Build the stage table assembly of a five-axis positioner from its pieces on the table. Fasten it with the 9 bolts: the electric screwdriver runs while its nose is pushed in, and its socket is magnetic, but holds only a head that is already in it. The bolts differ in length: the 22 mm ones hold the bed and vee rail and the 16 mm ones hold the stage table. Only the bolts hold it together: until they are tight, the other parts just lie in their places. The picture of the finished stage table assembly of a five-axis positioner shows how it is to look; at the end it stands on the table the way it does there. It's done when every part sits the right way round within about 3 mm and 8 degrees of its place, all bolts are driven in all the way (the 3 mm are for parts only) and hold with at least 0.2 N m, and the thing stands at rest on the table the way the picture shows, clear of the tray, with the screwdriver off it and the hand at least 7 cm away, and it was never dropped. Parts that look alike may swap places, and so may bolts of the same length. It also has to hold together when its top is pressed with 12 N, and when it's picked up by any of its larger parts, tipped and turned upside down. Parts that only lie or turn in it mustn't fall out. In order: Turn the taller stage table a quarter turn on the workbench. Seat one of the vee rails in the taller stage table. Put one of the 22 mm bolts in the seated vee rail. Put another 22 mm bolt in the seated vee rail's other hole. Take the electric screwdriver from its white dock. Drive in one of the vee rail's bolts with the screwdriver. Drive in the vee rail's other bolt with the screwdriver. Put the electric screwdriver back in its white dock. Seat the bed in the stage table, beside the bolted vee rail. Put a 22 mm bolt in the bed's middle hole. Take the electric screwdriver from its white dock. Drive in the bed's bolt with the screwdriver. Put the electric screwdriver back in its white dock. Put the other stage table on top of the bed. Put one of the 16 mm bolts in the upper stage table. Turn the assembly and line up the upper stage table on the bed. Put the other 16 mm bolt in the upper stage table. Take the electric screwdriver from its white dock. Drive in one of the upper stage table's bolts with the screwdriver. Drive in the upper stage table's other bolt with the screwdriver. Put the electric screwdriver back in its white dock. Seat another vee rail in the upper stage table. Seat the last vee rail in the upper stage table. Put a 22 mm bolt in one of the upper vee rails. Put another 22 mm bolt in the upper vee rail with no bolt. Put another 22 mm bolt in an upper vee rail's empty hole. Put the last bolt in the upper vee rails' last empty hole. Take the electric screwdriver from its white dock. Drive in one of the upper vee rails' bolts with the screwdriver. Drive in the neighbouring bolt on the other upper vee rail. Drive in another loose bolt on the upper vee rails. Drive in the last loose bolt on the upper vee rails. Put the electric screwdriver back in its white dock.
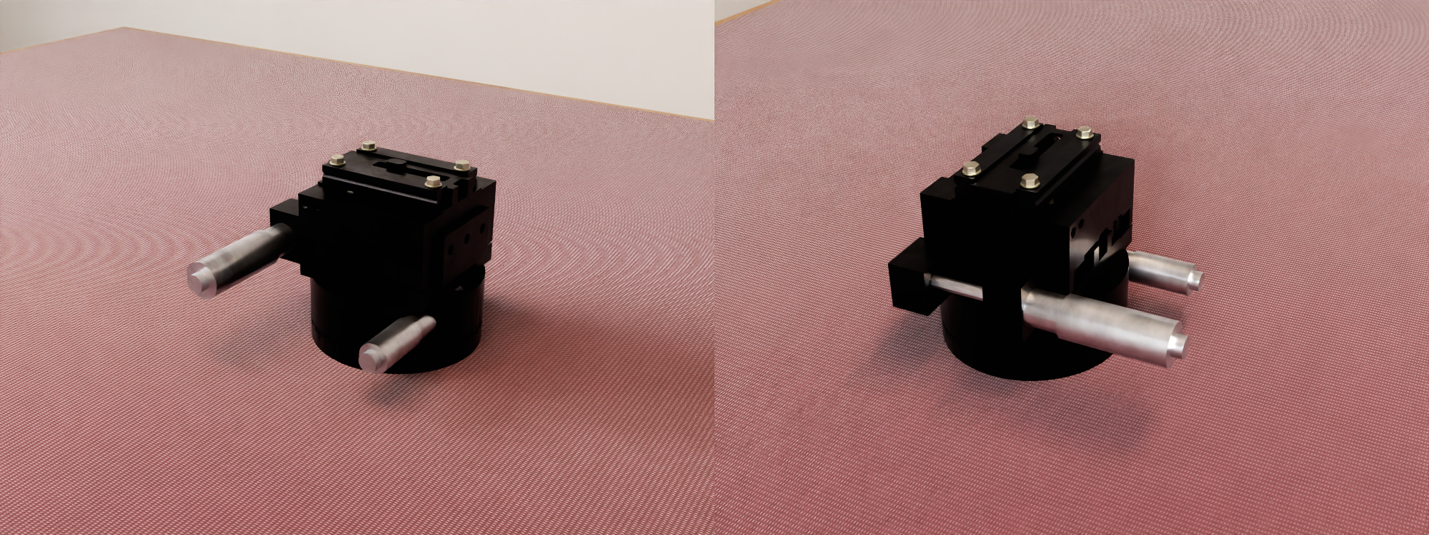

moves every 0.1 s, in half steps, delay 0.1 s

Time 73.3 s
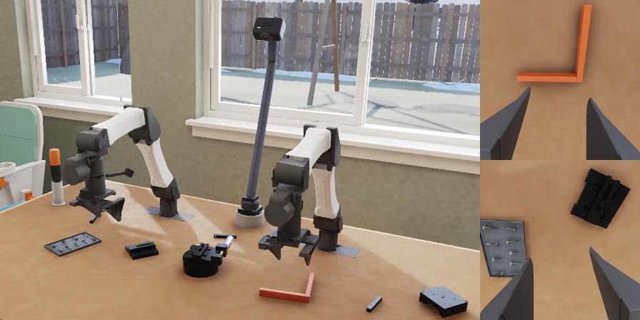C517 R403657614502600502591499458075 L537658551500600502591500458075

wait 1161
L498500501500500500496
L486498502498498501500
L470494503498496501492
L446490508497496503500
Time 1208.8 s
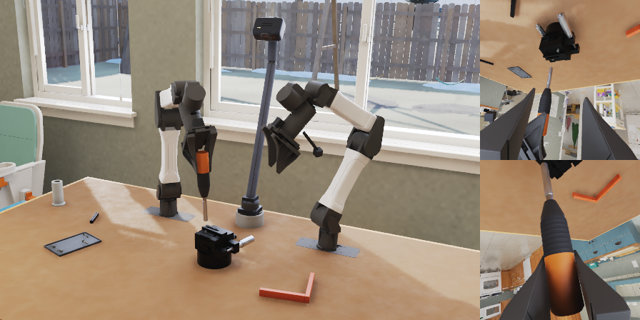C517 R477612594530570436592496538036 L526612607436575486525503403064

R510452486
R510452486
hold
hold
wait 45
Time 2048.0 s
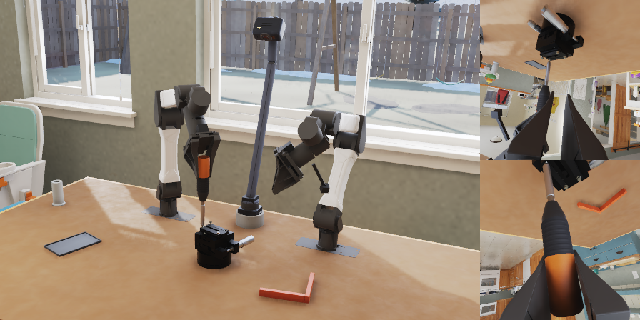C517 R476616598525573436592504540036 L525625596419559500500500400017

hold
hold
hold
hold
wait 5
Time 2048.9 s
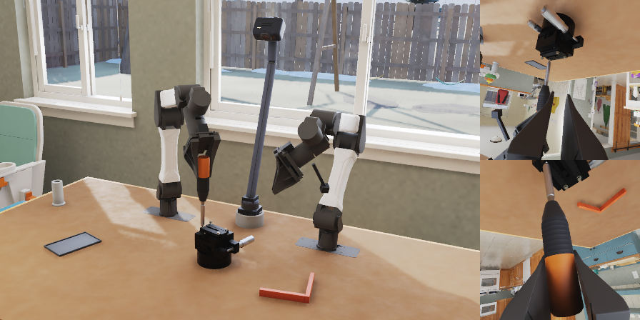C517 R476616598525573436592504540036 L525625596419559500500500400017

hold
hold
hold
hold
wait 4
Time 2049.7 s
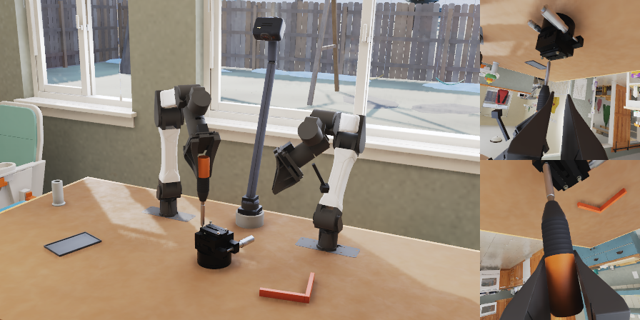C517 R476616598525573436592504540036 L525625596419559500500500400017

hold
hold
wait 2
R505474488488500495500
R502484493493500498500
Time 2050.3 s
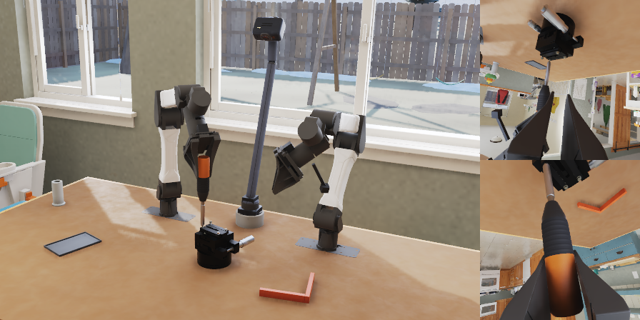C517 R476616598525573436592504540036 L525625596419559500500500400017

R501496502500500500500
R497510509504500501500
R495522516512500505500
R491536524517500507500
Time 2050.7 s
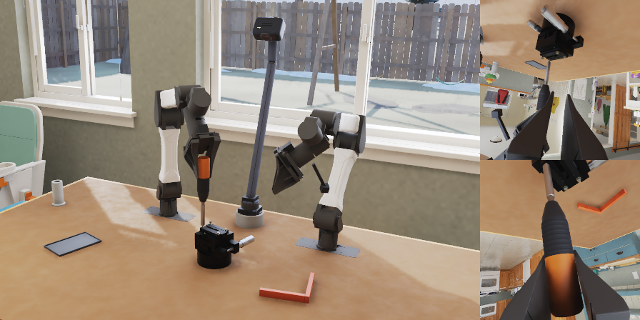C517 R476617598525573437592503540036 L525625596419559500500500400017

R487548531524500509500
R485560540528500510500
R482568545533500513500
R482570545
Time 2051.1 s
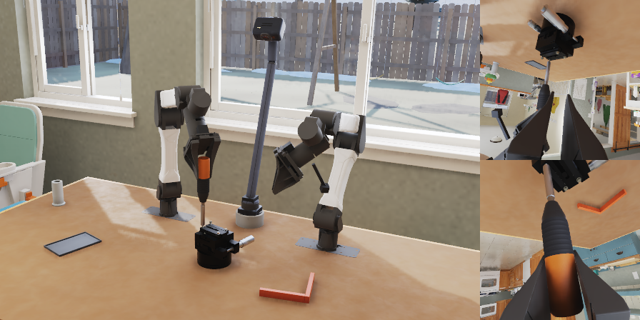C517 R476618598525574437592503540036 L525625596419559500500500400017

hold
hold
hold
hold
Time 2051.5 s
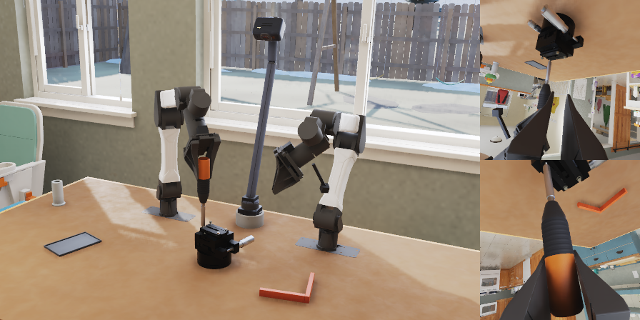C517 R476618597525573437592503540036 L525625596419559500500500400017

hold
R481566548
hold
hold
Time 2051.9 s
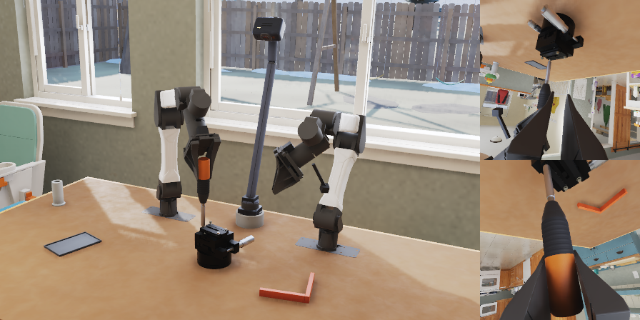C517 R476618598525573437592503540036 L525625596419559500500500400017

hold
hold
hold
hold
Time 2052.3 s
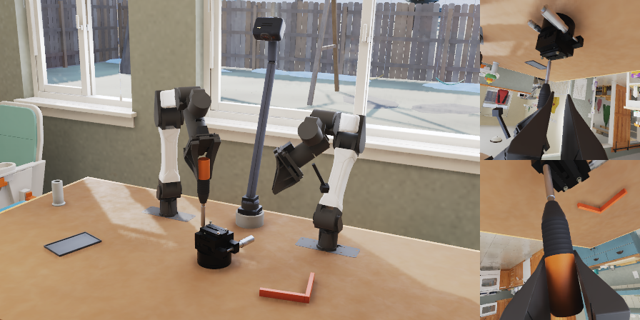C517 R476618597525573437592503540036 L525625596419559500500500400017

hold
hold
hold
hold
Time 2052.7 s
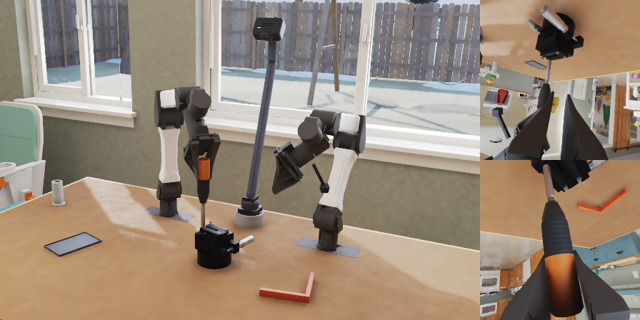C517 R476618597525573437592503540036 L525625596419559500500500400017

hold
hold
hold
hold
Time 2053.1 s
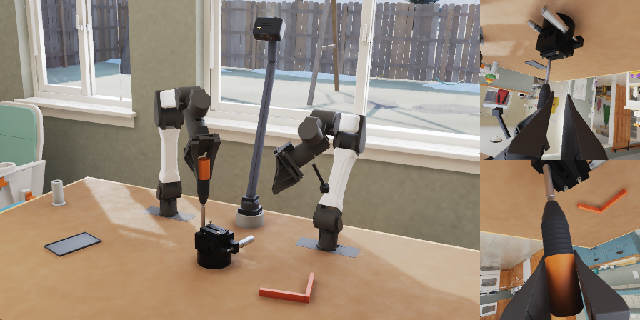C517 R476618597525573437592503540036 L525625596419559500500500400017

hold
hold
hold
hold
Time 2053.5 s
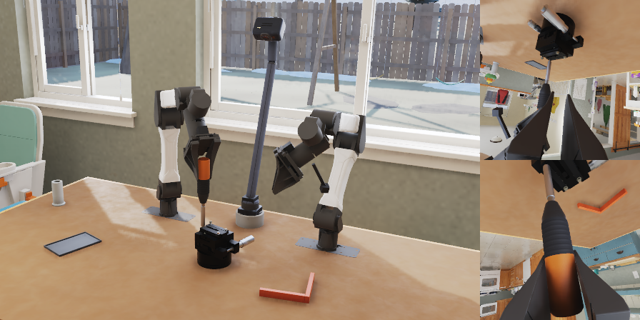C517 R476618597525573437592503540036 L525625596419559500500500400017

hold
hold
hold
hold
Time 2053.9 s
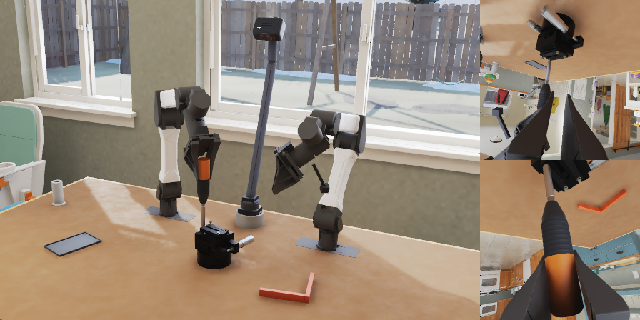C517 R476618597525573437592503540036 L525625596419559500500500400017

hold
hold
hold
hold
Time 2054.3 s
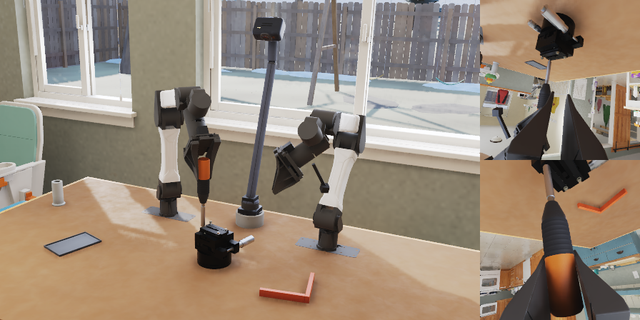C517 R476618597525573437592503540036 L525625596419559500500500400017

hold
hold
hold
hold
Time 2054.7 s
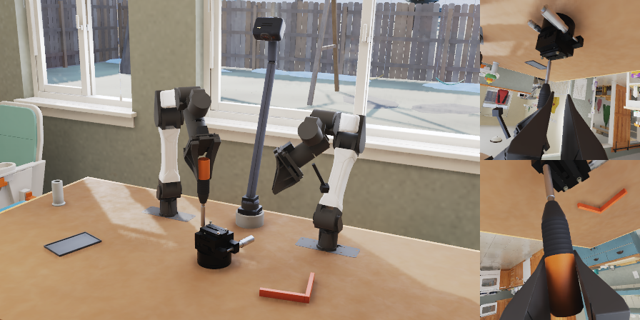C517 R476618597525573437592503540036 L525625596419559500500500400017

hold
hold
hold
hold
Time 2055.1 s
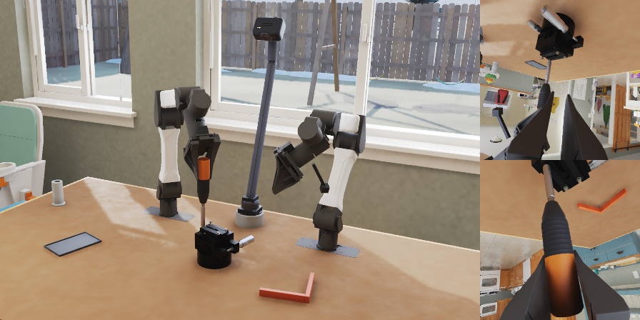C517 R476618597525573437592503540036 L525625596419559500500500400017

hold
hold
hold
hold
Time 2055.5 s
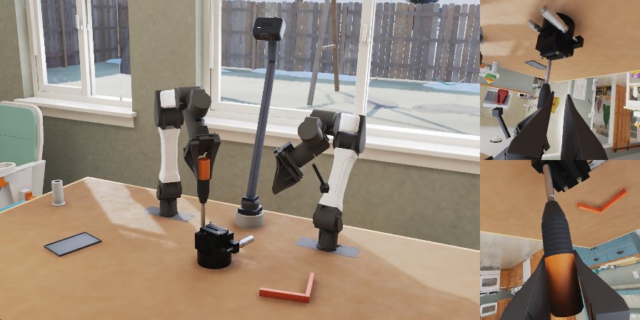C517 R476618597525573437592503540036 L525625596419559500500500400017

hold
hold
hold
hold
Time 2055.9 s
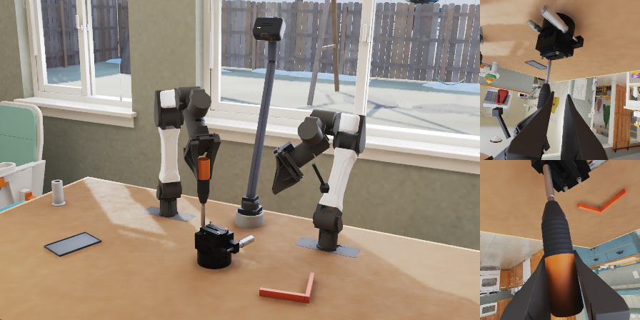C517 R476618598525573437592503540036 L525625596419559500500500400017

hold
hold
hold
hold
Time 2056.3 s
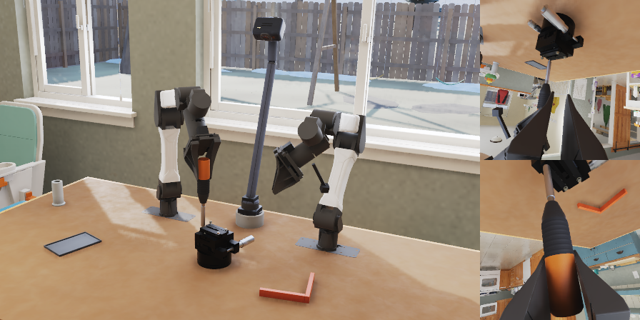C517 R476618598525573437592503540036 L525625596419559500500500400017

hold
hold
hold
hold
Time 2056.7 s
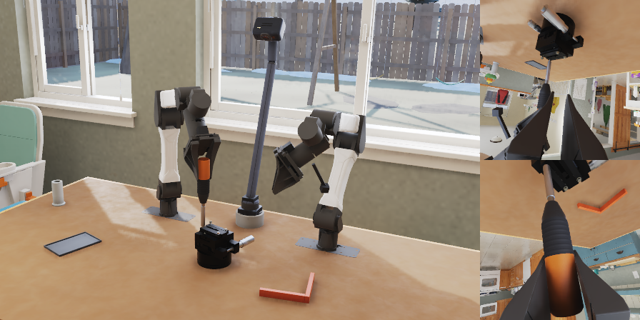C517 R476618598525573437592503540036 L525625596419559500500500400017

hold
hold
hold
hold
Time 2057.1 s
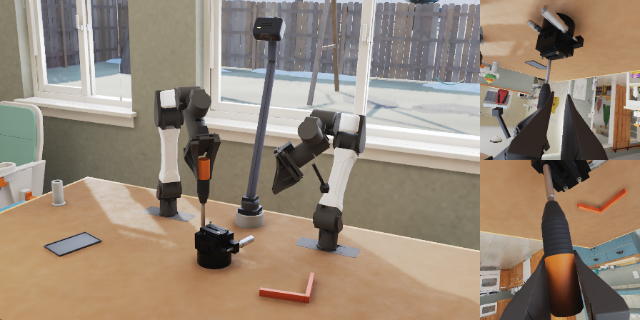C517 R476618598525573437592503540036 L525625596419559500500500400017

hold
hold
hold
hold
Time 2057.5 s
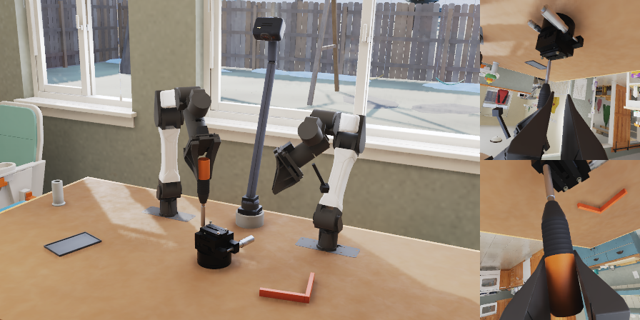C517 R476618597525573437592503540036 L525625596419559500500500400017

hold
hold
hold
hold
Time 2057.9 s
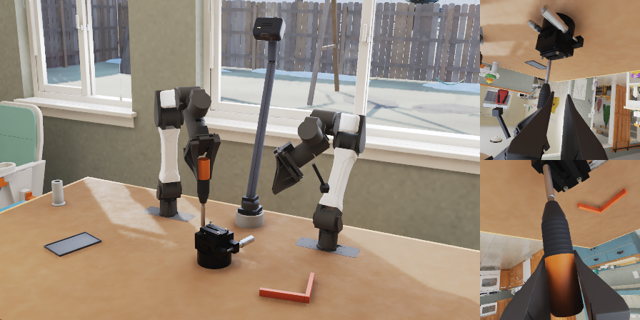C517 R476618597525573437592503540036 L525625596419559500500500400017

hold
hold
hold
hold
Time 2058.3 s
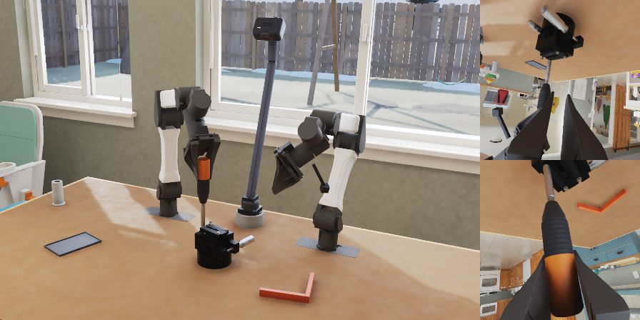C517 R476618597525573437592503540036 L525625596419559500500500400017

R478568553536500514500
R474580564541500517500
R470592578545498518500
R462604587548500519500
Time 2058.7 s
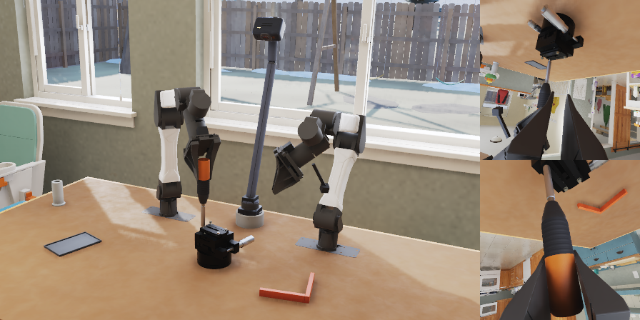C517 R476619598525573437592503540036 L525625596419559500500500400017

R462612593553500522500
R463612591
hold
R463612584
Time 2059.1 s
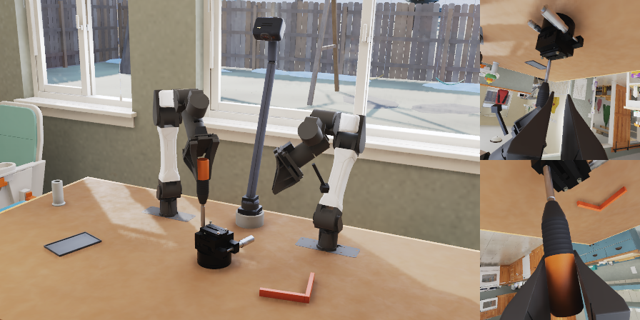C517 R476619599526571435592503540036 L525625596419559500500500400017

R463612584559500524500
hold
R467612585
hold
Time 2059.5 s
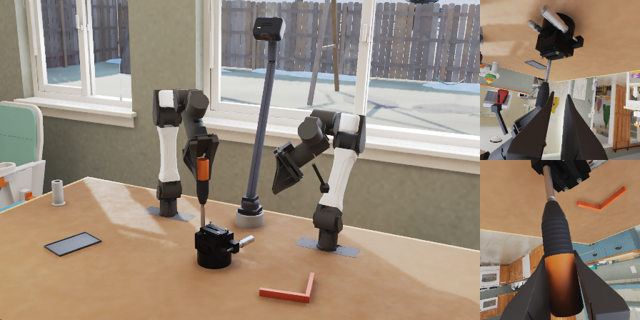C517 R476620600526571435592503540036 L525625596419559500500500400017

hold
hold
hold
R466612586
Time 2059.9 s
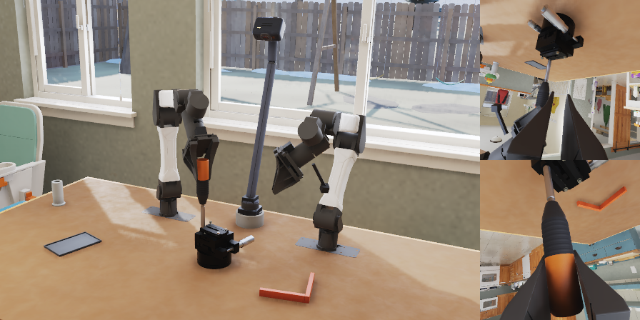C517 R476620600526571435592503540036 L525625596419559500500500400017

hold
hold
hold
hold
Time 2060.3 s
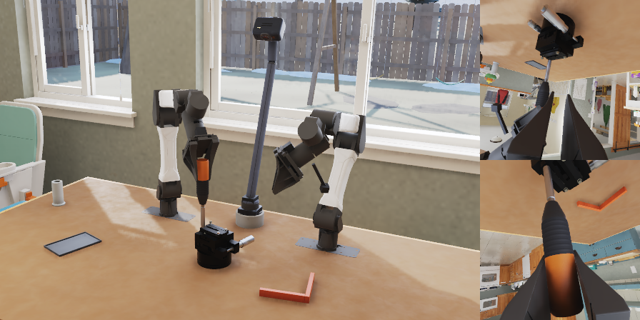C517 R476620600526571435592503540036 L525625596419559500500500400017

hold
R466612586
hold
hold
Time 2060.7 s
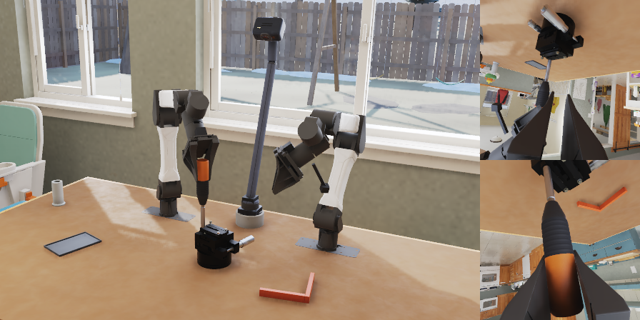C517 R476620600526571435592503540036 L525625596419559500500500400017

R467612585
hold
hold
hold
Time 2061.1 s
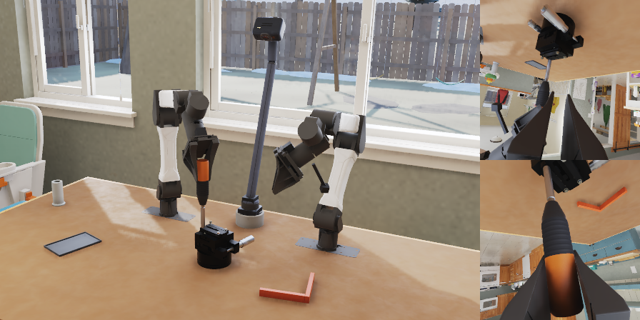C517 R476620600526571435592503540036 L525625596419559500500500400017

hold
hold
hold
R466612586
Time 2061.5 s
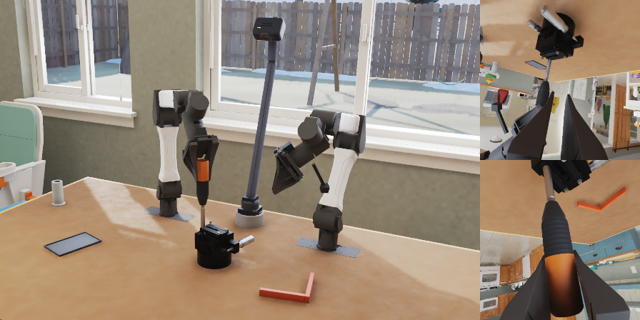C517 R476620600526571435592503540036 L525625596419559500500500400017

hold
hold
R466612586
hold
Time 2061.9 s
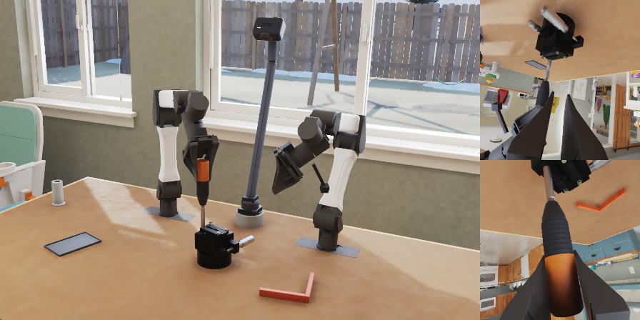C517 R476620600527571435591503541036 L525625596419559500500500400017

hold
hold
R466614586
hold
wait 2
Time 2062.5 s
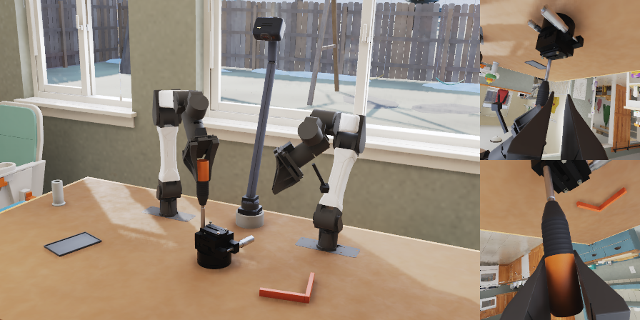C517 R476620600527571434591503541036 L525625596419559500500500400017

hold
hold
hold
hold
hold
hold
hold
hold
hold
hold
hold
hold
hold
hold
hold
hold
hold
hold
hold
hold
hold
hold
hold
hold
R466614586
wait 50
R469602576554500521500
R472582561545500518500
R481560548534500515500
R488540535524500511500
